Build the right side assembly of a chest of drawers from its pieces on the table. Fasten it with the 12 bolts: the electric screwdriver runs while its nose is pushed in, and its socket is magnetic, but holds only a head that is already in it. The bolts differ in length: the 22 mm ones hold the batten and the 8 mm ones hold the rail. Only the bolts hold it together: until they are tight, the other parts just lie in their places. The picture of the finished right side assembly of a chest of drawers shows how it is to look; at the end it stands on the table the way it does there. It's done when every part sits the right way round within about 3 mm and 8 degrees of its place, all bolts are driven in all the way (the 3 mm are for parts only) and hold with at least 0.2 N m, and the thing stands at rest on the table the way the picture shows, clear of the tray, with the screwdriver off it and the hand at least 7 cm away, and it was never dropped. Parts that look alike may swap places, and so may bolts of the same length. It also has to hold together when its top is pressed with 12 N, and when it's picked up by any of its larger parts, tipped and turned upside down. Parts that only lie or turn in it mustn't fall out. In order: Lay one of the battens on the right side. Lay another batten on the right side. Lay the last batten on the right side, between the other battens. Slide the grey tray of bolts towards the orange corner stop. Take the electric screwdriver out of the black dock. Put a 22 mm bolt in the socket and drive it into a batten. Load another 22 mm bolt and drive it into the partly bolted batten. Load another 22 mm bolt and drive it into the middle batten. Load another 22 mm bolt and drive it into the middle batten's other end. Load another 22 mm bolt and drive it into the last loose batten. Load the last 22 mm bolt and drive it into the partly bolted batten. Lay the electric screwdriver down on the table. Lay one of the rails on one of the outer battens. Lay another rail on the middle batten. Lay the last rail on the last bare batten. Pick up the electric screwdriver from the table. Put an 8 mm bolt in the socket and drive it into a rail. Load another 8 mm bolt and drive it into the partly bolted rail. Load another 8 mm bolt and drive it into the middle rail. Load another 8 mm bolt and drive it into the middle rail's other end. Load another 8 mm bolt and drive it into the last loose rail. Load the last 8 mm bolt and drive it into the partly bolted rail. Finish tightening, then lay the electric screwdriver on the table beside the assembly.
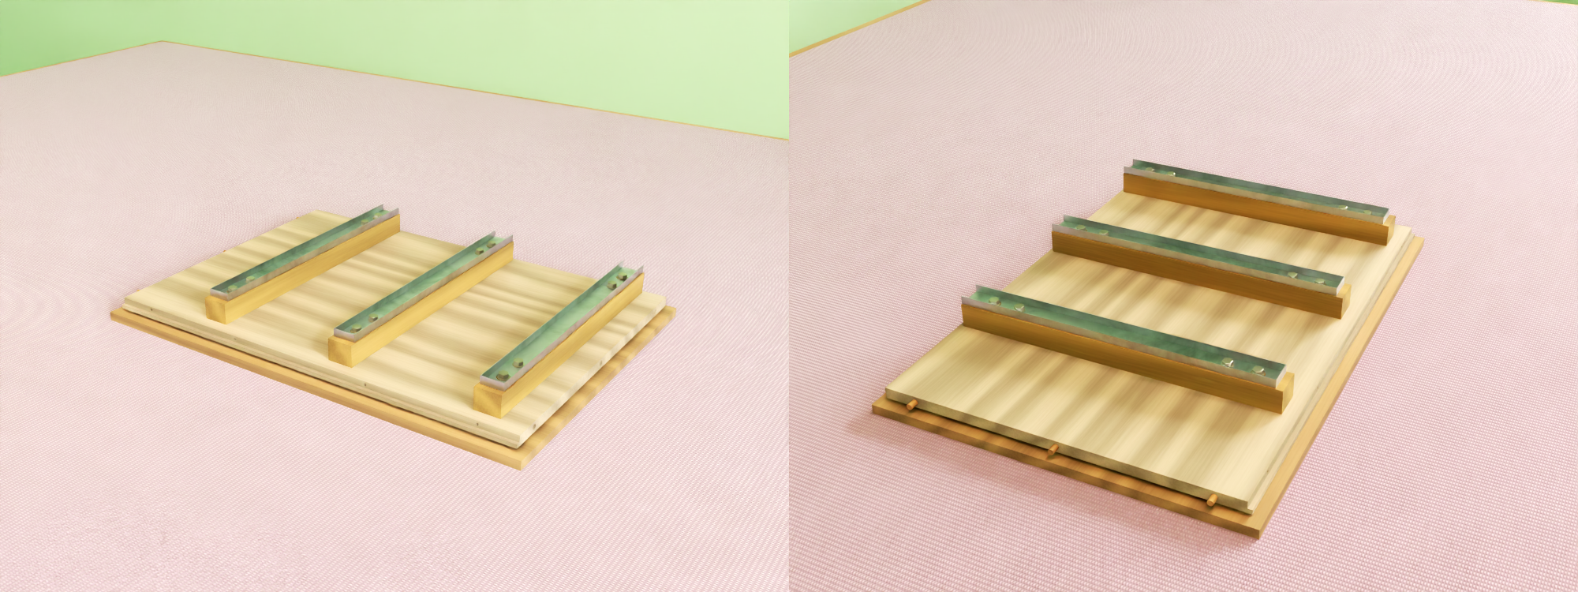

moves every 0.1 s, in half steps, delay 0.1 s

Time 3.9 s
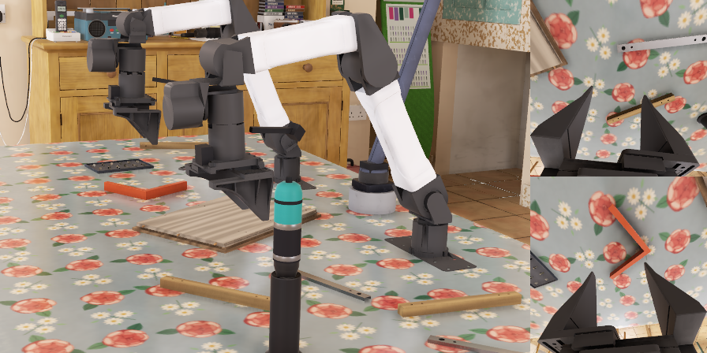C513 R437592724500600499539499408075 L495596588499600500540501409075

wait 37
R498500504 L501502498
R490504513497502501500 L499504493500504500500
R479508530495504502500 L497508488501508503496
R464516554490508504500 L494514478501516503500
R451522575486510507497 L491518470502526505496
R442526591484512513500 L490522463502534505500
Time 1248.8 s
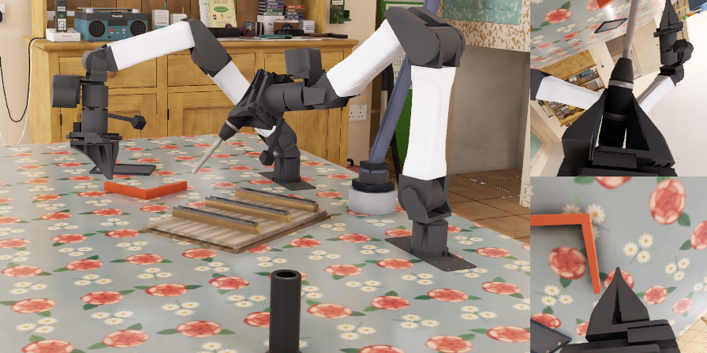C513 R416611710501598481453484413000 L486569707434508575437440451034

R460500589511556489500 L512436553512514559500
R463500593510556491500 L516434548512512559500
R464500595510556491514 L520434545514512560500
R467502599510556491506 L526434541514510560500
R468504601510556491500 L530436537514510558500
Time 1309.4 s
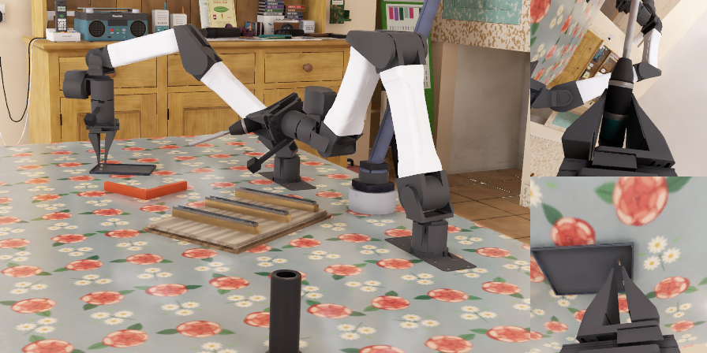C513 R401616773501600499401501488012 L496573724447482583471412462034

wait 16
R495502502
R493512501
R493520501
R493526501
R493524501
hold
R495512502
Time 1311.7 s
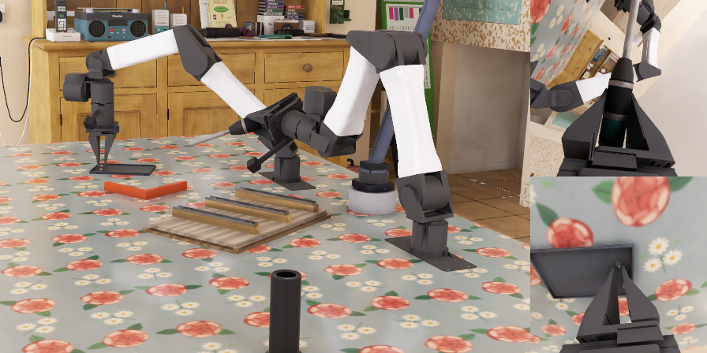C513 R401619773501600499401501488012 L496573724447482583471412462034

R495508502
hold
hold
hold
hold
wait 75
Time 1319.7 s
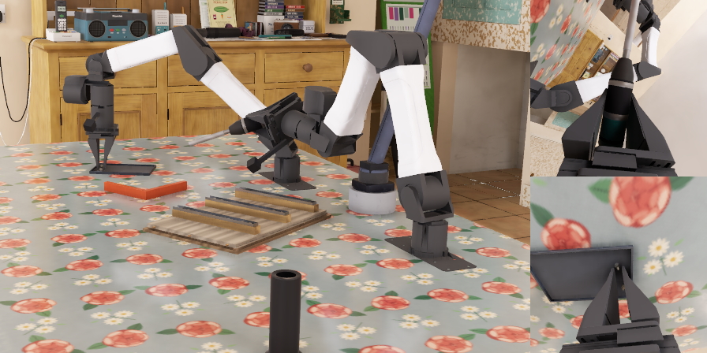C513 R400620774500600500401500488012 L496573724447482583471412462034

hold
R499502502
hold
hold
R499502502500502500497
hold
R495502502501502503497
R496502500
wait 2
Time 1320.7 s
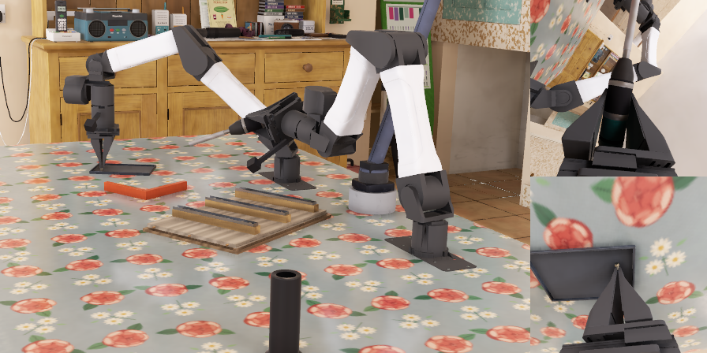C513 R401620774501600499401501488002 L496573724447482583471412462034

hold
R495502502501502503496
hold
hold
R493502501499502502509
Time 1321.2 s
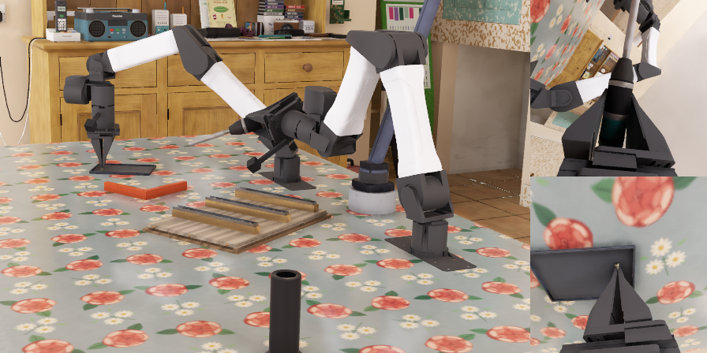C513 R401620774501600500401501488001 L496573724447482583471412462034

hold
hold
R496502500
hold
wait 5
R498498499500500500492
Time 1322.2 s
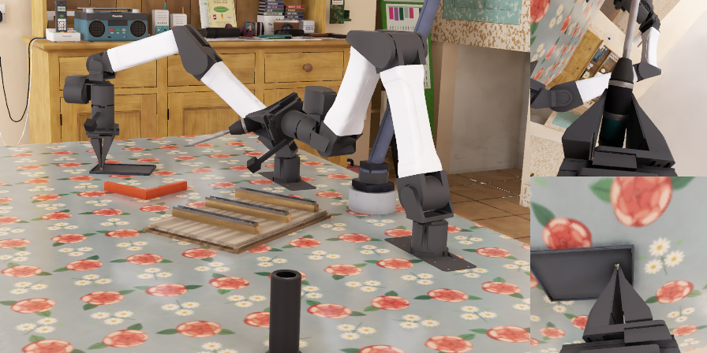C513 R401620774500600499401500489002 L496573724447482583471412462034

R499488497
R501474492500498500500
R504462484500494500500
R510454472497488501500
R519448451497478501500
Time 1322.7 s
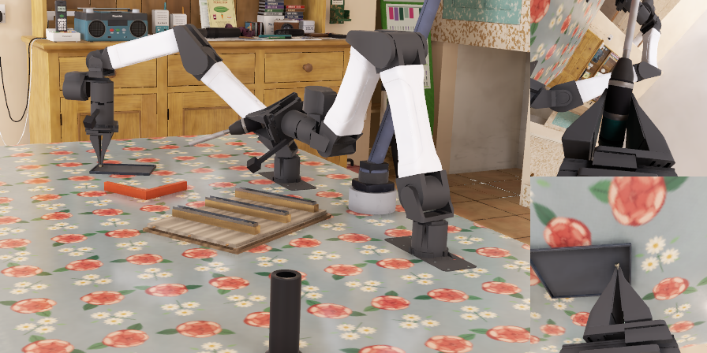C513 R400617773499600500401499487001 L496573724447482583471412462034

R527450436497466503500
R535454422497456503500
R542460418496450505500
R547462416495446507500
R550464417494444508500
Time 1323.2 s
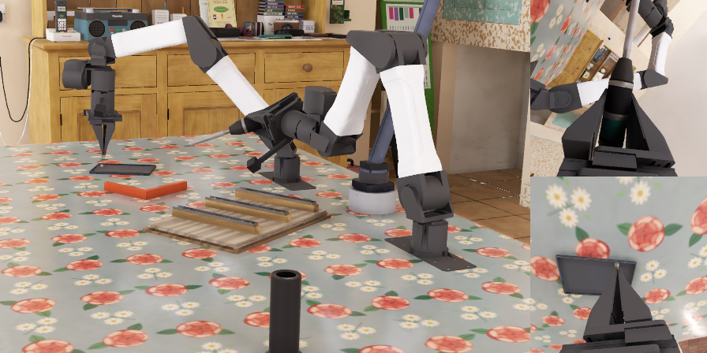C513 R405608760498600499405497467001 L496573724447482583471412462034

R553468421494444508500
R556472424493444510500
R558474425495444511500
R559476427495442511500
R557478433495442511500
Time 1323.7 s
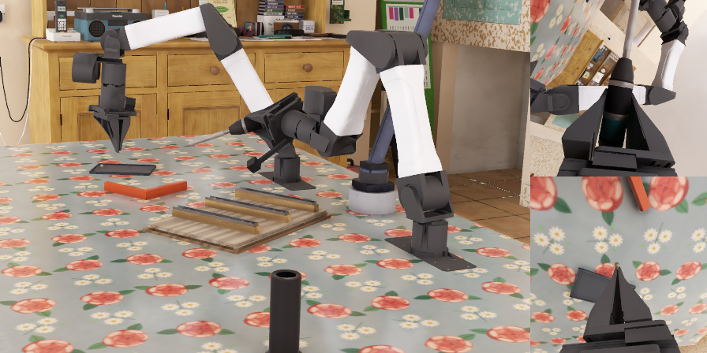C513 R417603745496600495421494439001 L496573724447482583471412462034

R557482437495442511500
R560482441493442510500
R564484442493444510500
R567484446493444510500
R570488447493444510500
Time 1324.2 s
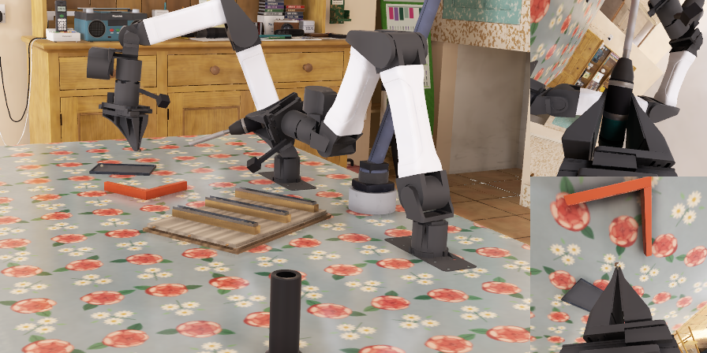C513 R429600733493599491446489417001 L496573724447482583471412462034

R573490451493444510500
R575494456493444510500
R573494461493446510500
R568494468493450510500
R561490478494458508500
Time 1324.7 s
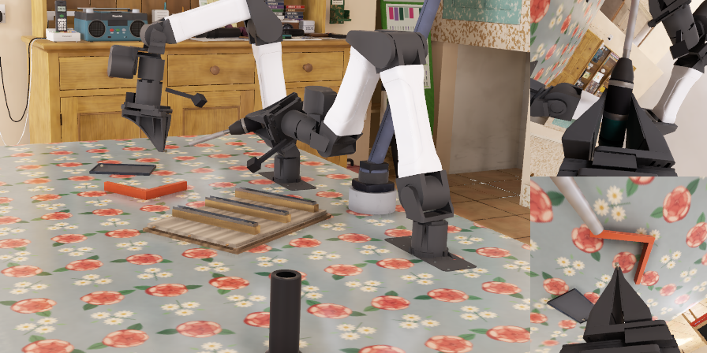C513 R444598725493599487476485404001 L496573724447482583471412462034

R549486486
R535484493
R520486498
hold
R509494499
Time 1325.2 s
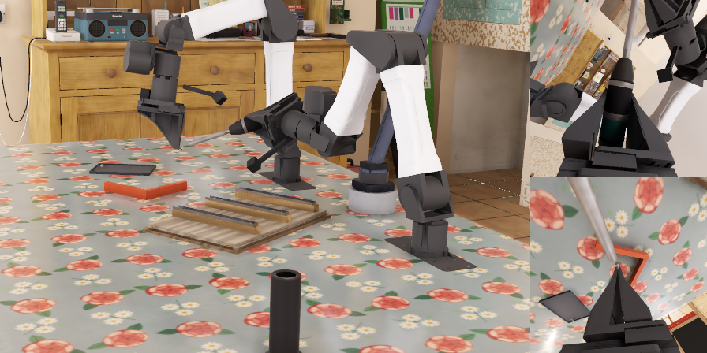C513 R451596723491598484490483402001 L496573724447482583471412462034

hold
hold
hold
hold
hold
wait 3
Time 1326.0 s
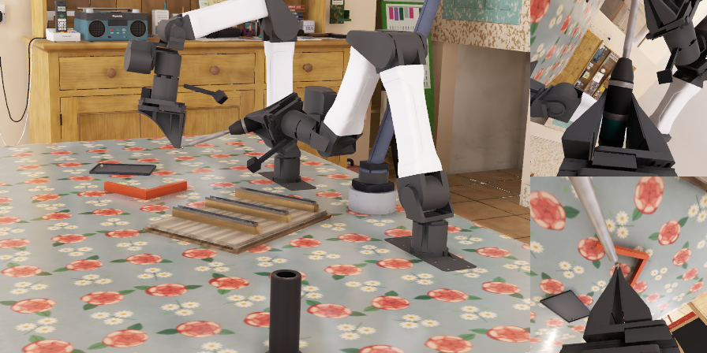C513 R452596723491598484490483402001 L496573724447482583471412462034

hold
hold
hold
hold
hold
hold
hold
hold
hold
hold
hold
hold
R504498500
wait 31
R507498499
R513496499
R520496500
R524494499
R524494499
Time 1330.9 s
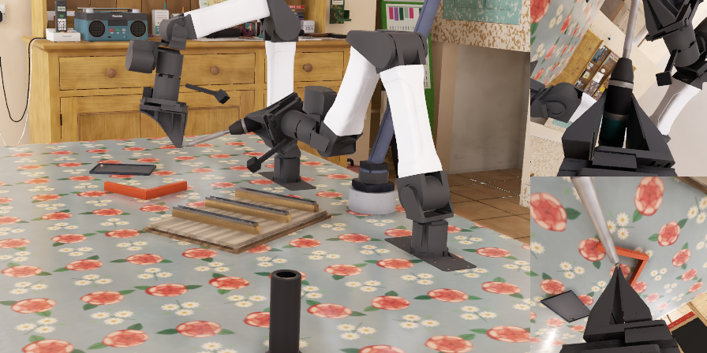C513 R453596723491598484491483402001 L496573724447482583471412462034

R524494499
R522492500
R517490501
R512488503
R511488505
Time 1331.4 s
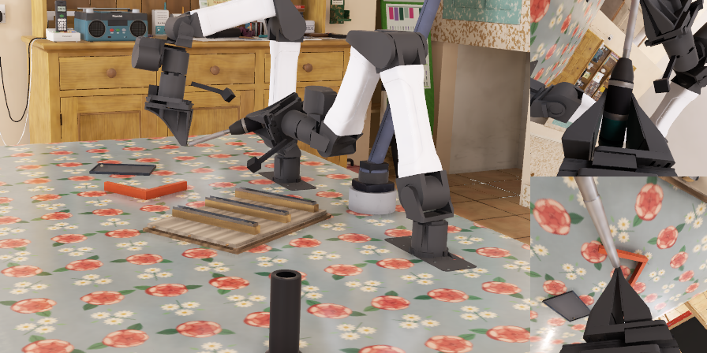C513 R456594723490598483492483402001 L496573724447482583471412462034

R510488507
R510488507
R512490507
hold
hold
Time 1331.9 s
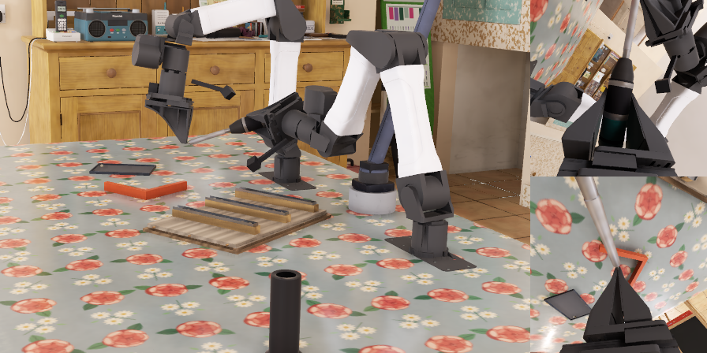C513 R455593724490598484491483402001 L496573724447481583472412462034

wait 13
R514494502501498494500 L497472492508496508500
R530496502505494478500 L489480485507490505500
R545496502510490461500 L480488474504484502500
R549498501515486450500 L479492474
R549498503514486447500 L480492476504484502500
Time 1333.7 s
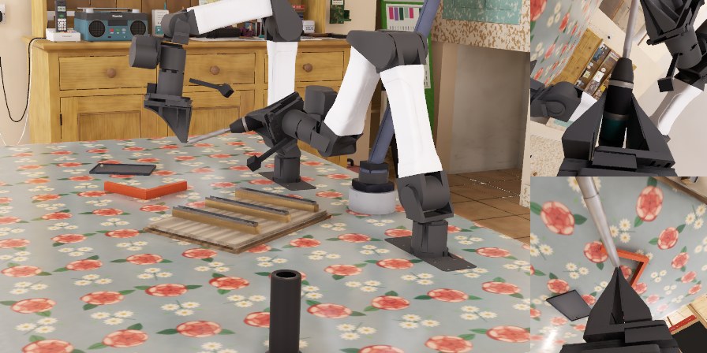C513 R456593723496599486492485401001 L495573724447481582472412462034

R546494504499494456500
R545490506479502467500 L484486480
R544486504463510475500
R542486498451512481500
R537486494447514486500
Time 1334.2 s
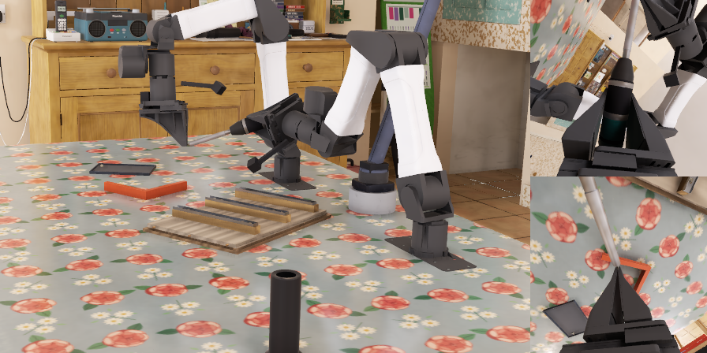C513 R457594723509598480488481403001 L496574724447483583471412463034

R533486490444514489500
R529484488446512490500
R528482486450510490500
R528482486463504491500
hold
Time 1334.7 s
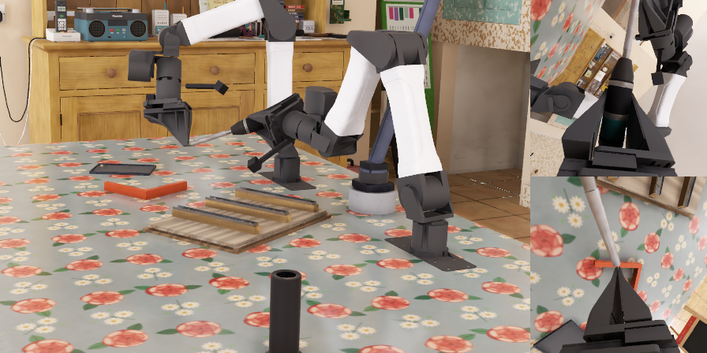C513 R457594724504588452478454414001 L496574724447482583471412463034

hold
hold
hold
hold
hold
hold
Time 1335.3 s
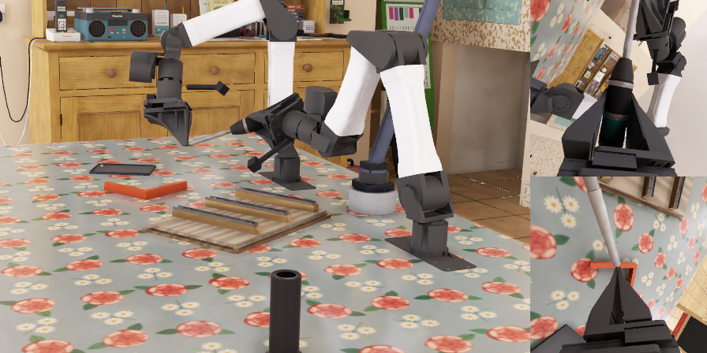C513 R456594723502585447479449417001 L496573724447482583472412463034

hold
hold
R533486494
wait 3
R534486493485502485500
R534486493474506485500 L479484478
R533486490458512486500
R529484488448516489500
R525480487443518491500
R521476485442516493500
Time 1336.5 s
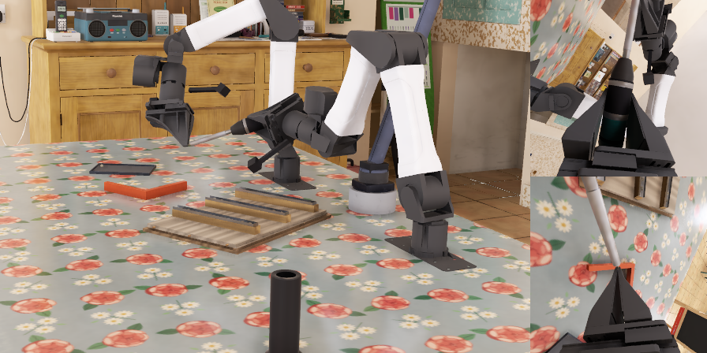C513 R457595723498578438474439425001 L496574724447482583471412463034

R521476485451512492500
hold
R521476485
hold
hold
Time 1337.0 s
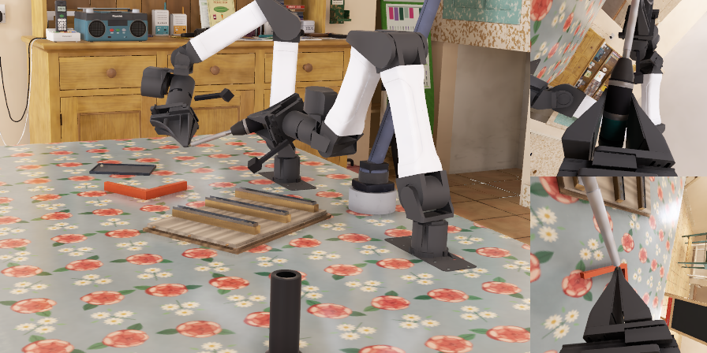C513 R456594723491563423469425442001 L496574724447483583471412463034

hold
hold
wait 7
R524482490482500486500
R522484490473506486500 L479484478
R519486491460510487500
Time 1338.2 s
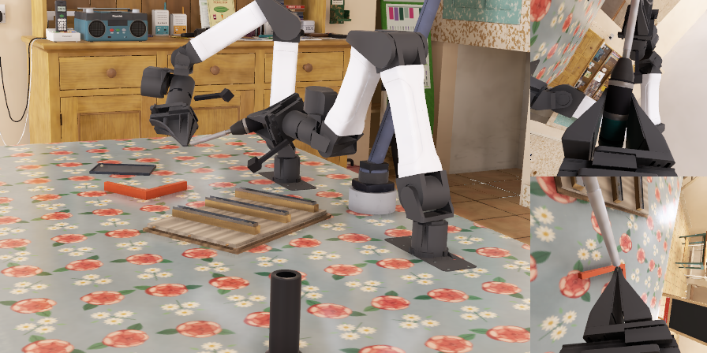C513 R456594723490562422470424443001 L496574724447482583471412463034

R517484490447514491500
R514482488440516492500
R509476489438516498500 L479482478
R507472488444512498500
hold
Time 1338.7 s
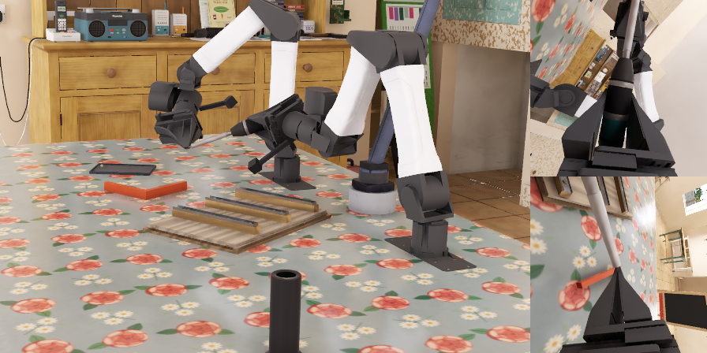C513 R457595723483544412465414464001 L496575724447484583470412463034

R508468491467502497500
hold
R512472492
hold
hold
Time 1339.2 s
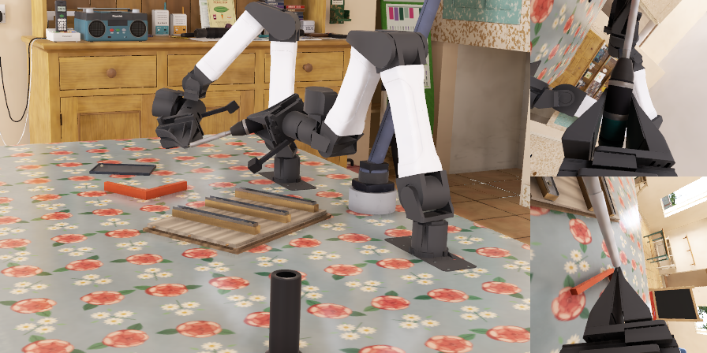C513 R456594723478532408467409476001 L496574724447483583471412463034

hold
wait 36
R511482494489498491500 L486476483507488505500
R503490497493500495500 L496468490509494508500
R498496499496500498525 L501462494511498511500
L502462494
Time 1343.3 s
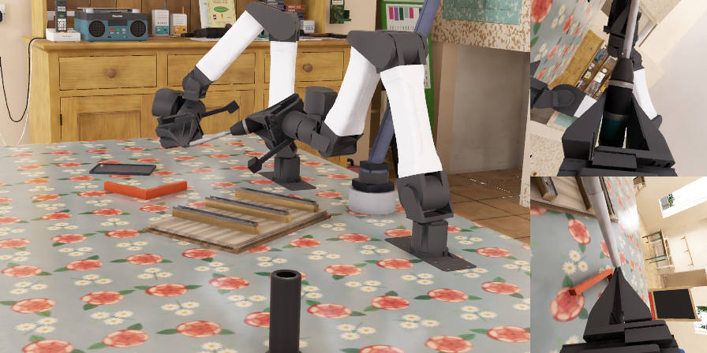C513 R456594723478531408468408476001 L496574724447483583471412463034

hold
R500496500498500499500 L502464496511500511500
R500496504
R503496512500500500500 L499464493511498511500
R503498519504498502500 L497464492
R501496522507496503500 L497462492
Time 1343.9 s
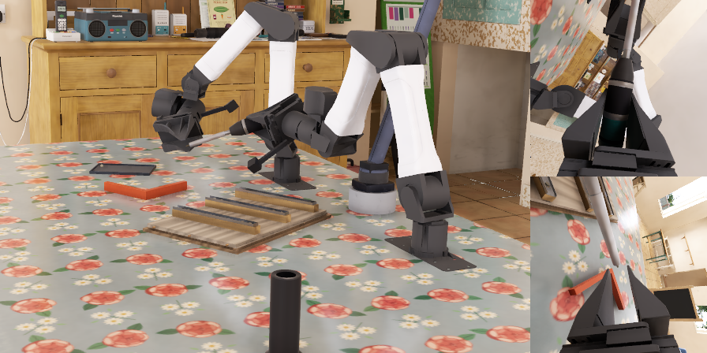C513 R455594724477531408468408477026 L495574724446483583471412463034

R496496516515490506500 L496462494511498509500
R486498498522484509500 L498462495512498503500
R478502480528478512500 L498462495513500495500
R473506462531474513500 L498458495513500484500
R476510449532472511500 L496456494514500471500
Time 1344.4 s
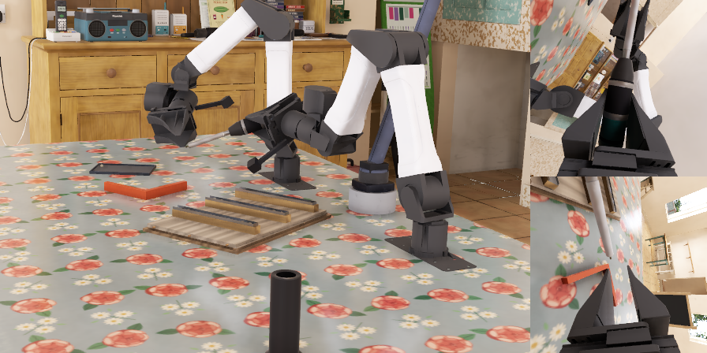C513 R452592724483537409476409467026 L495573723446483582469413462034

R492516436533470505500 L498458490514500462500
R512522427532470501500 L500464485513498453500
R531530422532468496500 L505472478512498446500
R546534422532466496500 L509480473509496443500
R554534425532466496500 L513484469510494441500
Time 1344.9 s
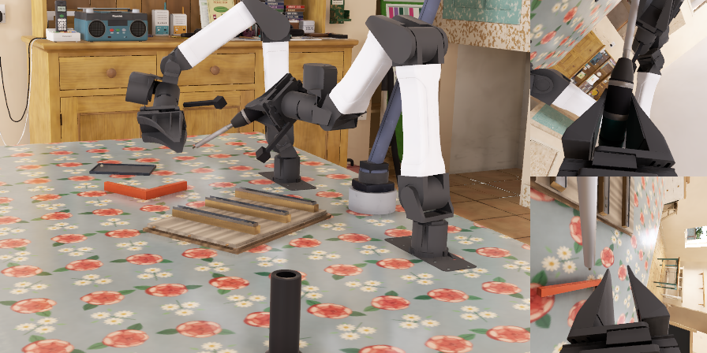C513 R454593710501551414490415449026 L495566721443492582450424458034

R559532427531464498500 L518486462508492440500
R566532432533464499500 L526488454509490439500
R572530437533464499503 L533486449509490439500
R579530442532466501500 L539488443511488439500
R584530446532466503491 L546490439511486439500
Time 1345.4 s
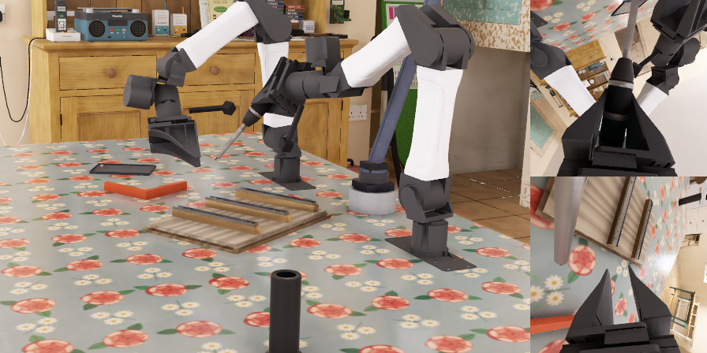C513 R466598694523564427506424435029 L499562714440509580430447453034

R587532448533468505500 L552492433508484440500
R591532450532470507491 L559492427508482440500
R597528452531472509500 L562492420508480440500
R601528456530476511495 L565496413508476440500
R602530461528478512500 L567498409507476442500
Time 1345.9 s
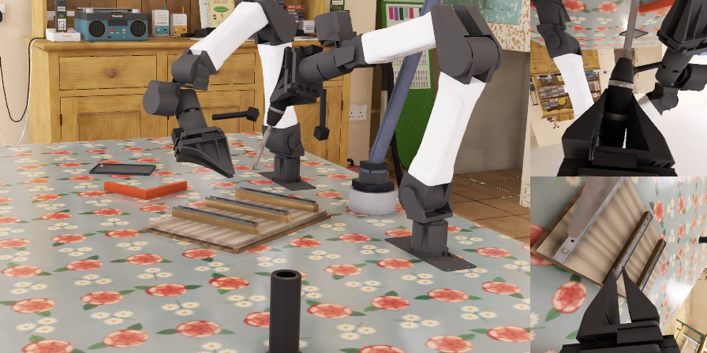C513 R485602683536575445526435428004 L509559702440526576420474445034

R595534466525482513495 L565506414507476447500
R577540472521486513500 L557516427506482455500
R557548479517492512500 L542522446506486466500
R530552487511498509500 L520522467506494481500
R511550489 L504518486508498492500
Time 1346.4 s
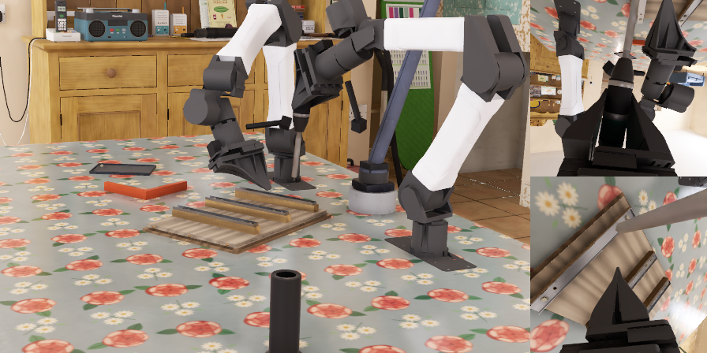C513 R503608678540583461540446426000 L519561687440541569423497436034

R497542492 L494510498
R492530492 L493496506
R492518492 L491484511
hold
hold
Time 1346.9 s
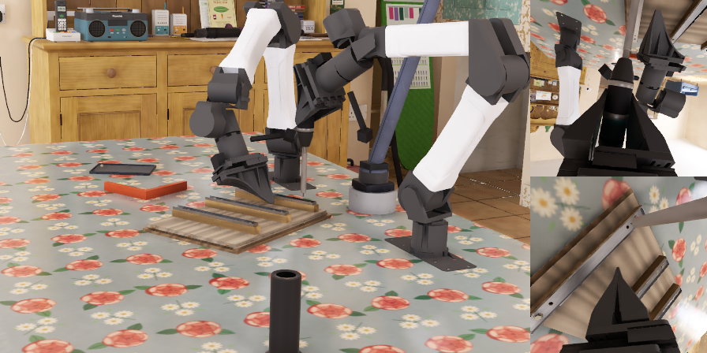C513 R504614677538584462540448425000 L520568684442546567424499435034

L490468518
hold
hold
hold
hold
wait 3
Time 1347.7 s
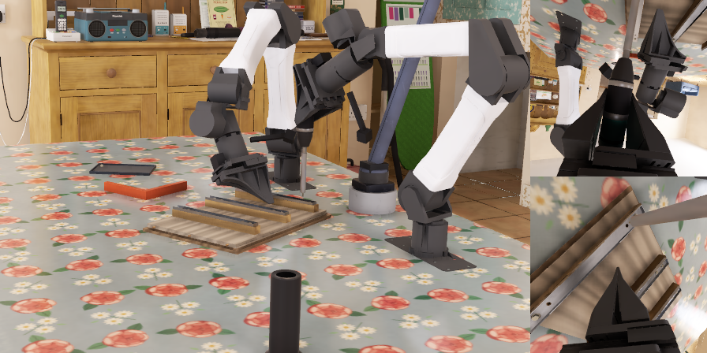C513 R504614677538584462540448425000 L520568684442546568424500435034

hold
hold
hold
hold
hold
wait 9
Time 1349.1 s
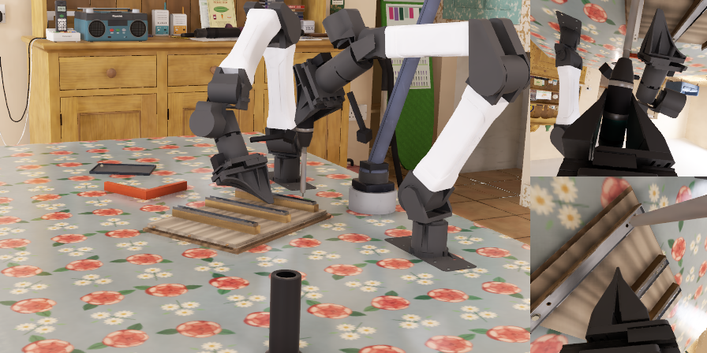C513 R504614677538584462540448425000 L520568684442546568424500435034

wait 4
L490472513
L489476511
L490478509
L490480509
hold
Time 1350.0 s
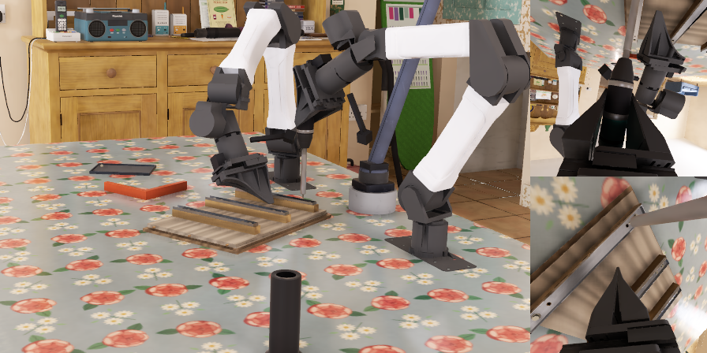C513 R504614677538584462540448425000 L520569683442546567424500435034

hold
hold
hold
hold
hold
hold
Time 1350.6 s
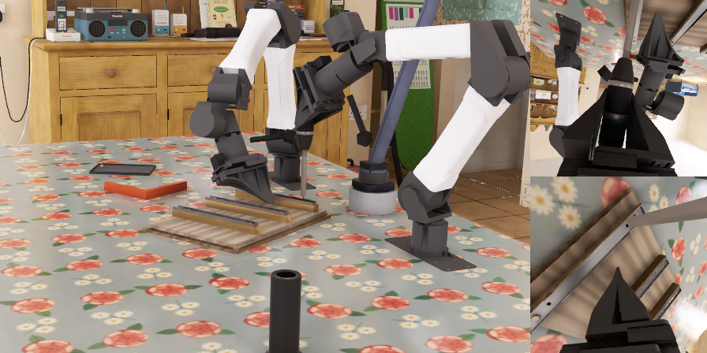C513 R504614677538584462540448425000 L520569683442546568424500435034

hold
hold
hold
hold
hold
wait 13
